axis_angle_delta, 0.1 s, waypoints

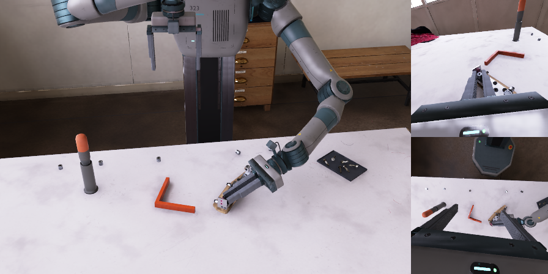R 509 -114 391, 0 0 -100, 0 100 0, 128. L 739 48 44, 41 -85 -34, -90 -44 0, 15. Base. Camera 1829 -33 1032, -82 1 -57, 1 100 -1

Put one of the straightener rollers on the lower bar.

right position: 0.0 0.1 0.0
left position: 0.0 0.0 -0.2; rotation: 0.42 0.91 0.00 0.3; gripper: 2.0
base: -0.1 0.0 0.0
